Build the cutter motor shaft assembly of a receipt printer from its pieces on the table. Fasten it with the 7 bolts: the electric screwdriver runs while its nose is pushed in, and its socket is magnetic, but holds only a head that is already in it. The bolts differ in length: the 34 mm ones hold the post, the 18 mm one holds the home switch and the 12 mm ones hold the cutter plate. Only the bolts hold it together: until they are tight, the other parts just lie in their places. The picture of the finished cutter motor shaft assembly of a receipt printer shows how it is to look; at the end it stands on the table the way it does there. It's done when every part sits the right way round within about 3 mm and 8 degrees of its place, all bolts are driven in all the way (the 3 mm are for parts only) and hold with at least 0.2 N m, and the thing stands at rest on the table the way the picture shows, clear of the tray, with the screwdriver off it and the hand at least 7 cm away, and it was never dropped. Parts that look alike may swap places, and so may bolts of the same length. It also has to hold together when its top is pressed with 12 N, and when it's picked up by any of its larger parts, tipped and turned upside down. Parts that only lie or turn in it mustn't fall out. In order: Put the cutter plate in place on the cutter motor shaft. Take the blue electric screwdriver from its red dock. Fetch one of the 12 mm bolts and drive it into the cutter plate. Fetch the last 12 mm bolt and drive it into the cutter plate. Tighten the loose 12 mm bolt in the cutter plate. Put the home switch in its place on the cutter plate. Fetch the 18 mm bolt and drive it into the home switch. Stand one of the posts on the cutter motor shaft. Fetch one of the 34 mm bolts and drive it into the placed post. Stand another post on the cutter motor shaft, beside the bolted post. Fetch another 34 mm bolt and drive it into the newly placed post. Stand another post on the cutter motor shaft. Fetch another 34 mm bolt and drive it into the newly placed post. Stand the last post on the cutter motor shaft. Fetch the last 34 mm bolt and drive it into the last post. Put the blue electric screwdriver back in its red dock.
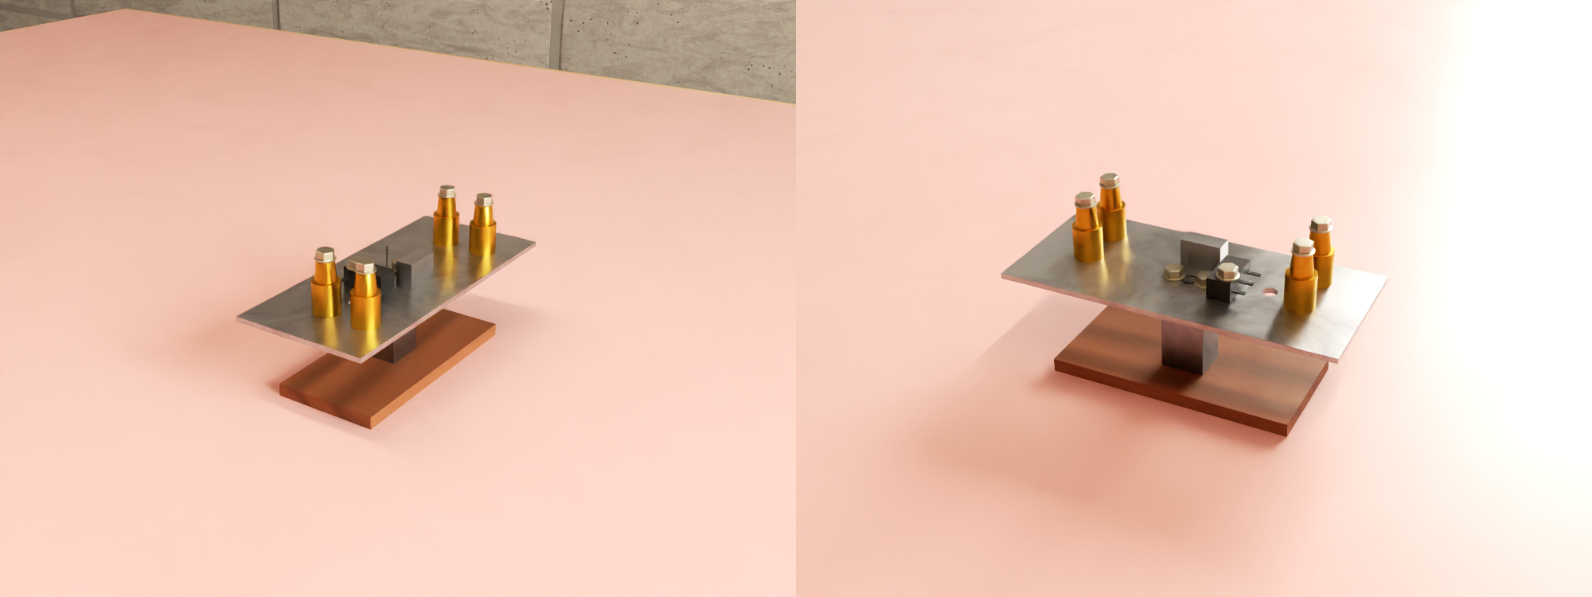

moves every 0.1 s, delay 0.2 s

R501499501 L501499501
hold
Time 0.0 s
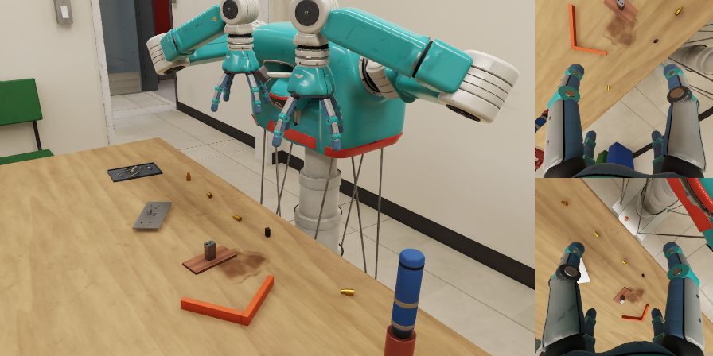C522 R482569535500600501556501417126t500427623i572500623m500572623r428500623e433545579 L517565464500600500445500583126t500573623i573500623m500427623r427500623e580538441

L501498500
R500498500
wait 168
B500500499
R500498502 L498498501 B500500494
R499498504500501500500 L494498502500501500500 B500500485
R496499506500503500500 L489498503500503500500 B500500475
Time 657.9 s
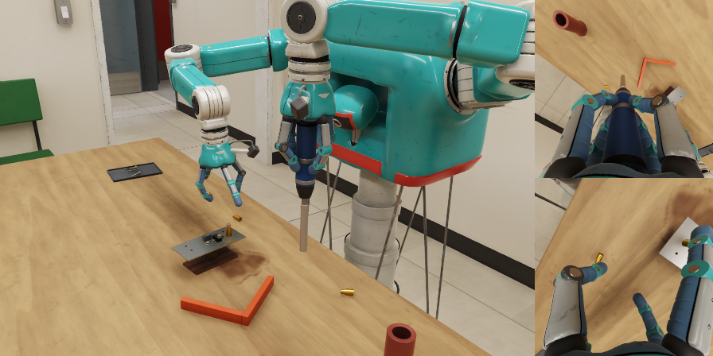C522 R472615508507600500414506450049t500464623i596500608m500526623r403500608e444552575 L512564423500600500416500446023t500517622i519500622m500481622r482500623e578517397

R512510521500488503500t500504499m500494498 L504496495
R509512515500491502500t500513494i497500503m500478489r502500502
R505512508500495501500t500522488i495500504m500467478r505500504 L501497500
R503512504t500523487i495500504m500469477r506500505
R502509502501499500500t500513493i495500504m500485489r506500505
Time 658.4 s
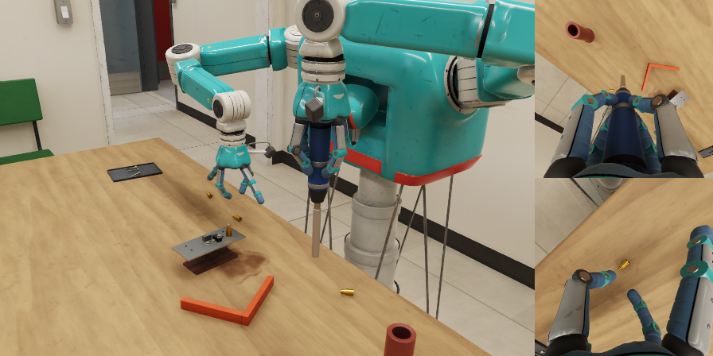C522 R478621519501600500427501432017t500480620i595500609m500511619r404500609e443553581 L516563418500600500416500446023t500517622i519500622m500481622r482500623e584517395

R500505501t500491507i504500497m500521512r496500497
Ri505500496
Rt500491506
hold
Ri502500498
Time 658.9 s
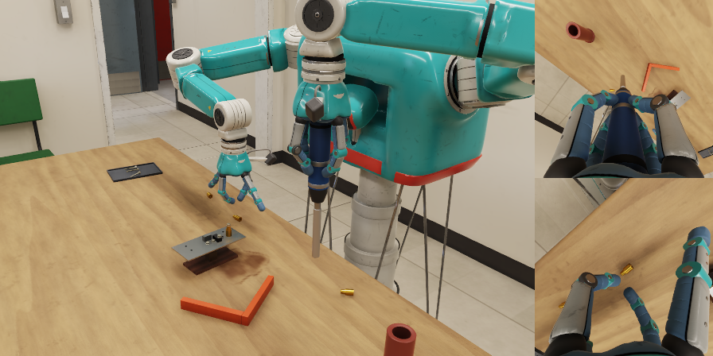C522 R478625519501600501428502431016t500483622i595500609m500513621r406500611e444556581 L516563418500600500416500446023t500517622i519500622m500481622r482500623e584517395

hold
hold
hold
hold
hold
hold
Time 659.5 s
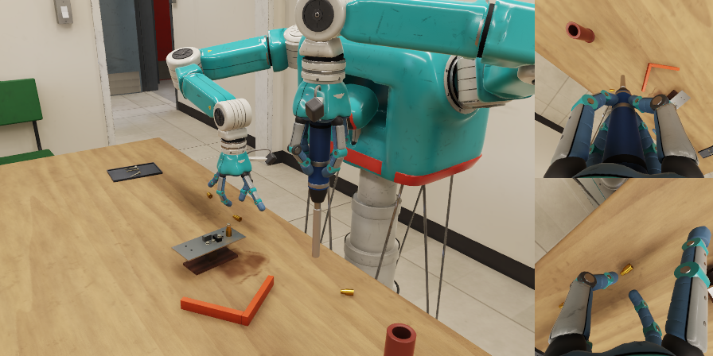C522 R478625519501600501428502431025t500480623i595500610m500519623r405500610e444556581 L516563418500600500416500446023t500517622i519500622m500481622r482500623e584517395

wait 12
R501501500
R503508498
R505515497499500501500
R505518497
R503518498
R502513500
R501507501
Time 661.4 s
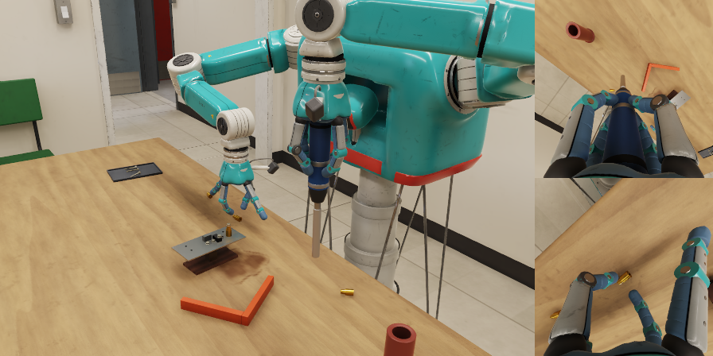C522 R479631518500600500428501431025t500480623i595500610m500519623r405500610e445560580 L516563418500600500416500446023t500517622i519500622m500481622r482500623e584517395

hold
hold
R500499500
hold
hold
R500499501
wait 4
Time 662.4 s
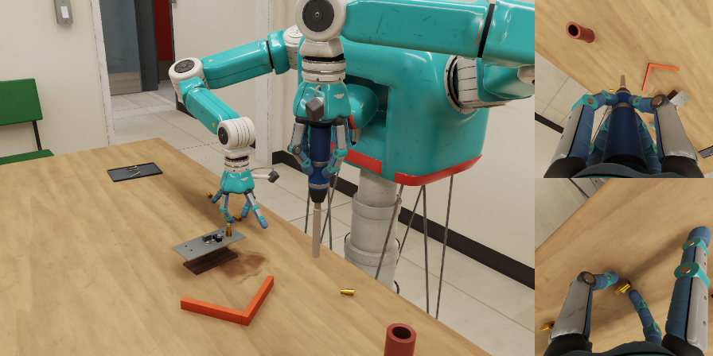C522 R479635518501600500428501431025t500481623i595500610m500519623r405500610e446563579 L516563418500600500416500446023t500517622i519500622m500481622r482500623e584517395

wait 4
Rt500500501
hold
R500500500
Rt500505500i501500499m500496500
Rt500506500
Rm500496500
R500501500t500503498m500498499
Rt500507496i500500499m500493497r501500500
Rt500508496i497500502m500492496r503500503
Ri496500503m500493497r505500504
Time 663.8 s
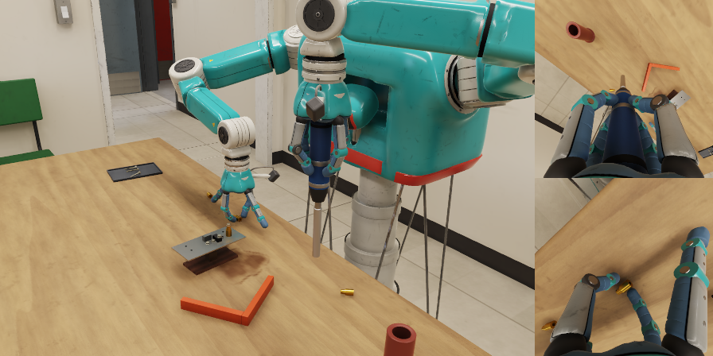C522 R480635518501600501428501431019t500483624i594500610m500515623r405500610e446563579 L516563418500600500416500446023t500517622i519500622m500481622r482500623e584517395

Ri496500503r504500503 L501497501
Rr504500503
Rr504500503
Ri501500499r505500503
Ri501500499r503500502
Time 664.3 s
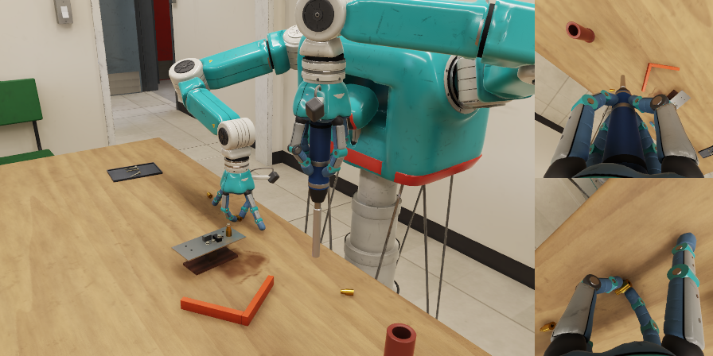C522 R479636518500600500428501431009t500489621i586500617m500511621r411500614e446563579 L516563418500600500416500446023t500517622i519500622m500481622r482500623e584517395

Rr502500501
Rr503500502
hold
hold
hold
hold
